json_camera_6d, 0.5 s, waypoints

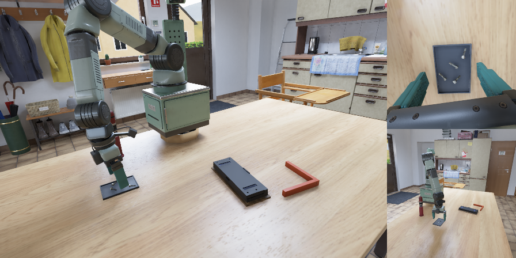R -248 156 707, 16 88 44, 60 27 -75, 94. Camera 1195, -6 -93 -37
{"arm": {"position": [-0.248, 0.156, 0.707], "rotation": [0.784, -0.384, 0.488, 0.601, 0.270, -0.752], "gripper": 0.094}}

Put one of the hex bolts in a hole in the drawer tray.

{"arm": {"position": [-0.247, 0.138, 0.698], "rotation": [0.351, -0.792, 0.499, 0.891, 0.120, -0.437], "gripper": 0.024}}
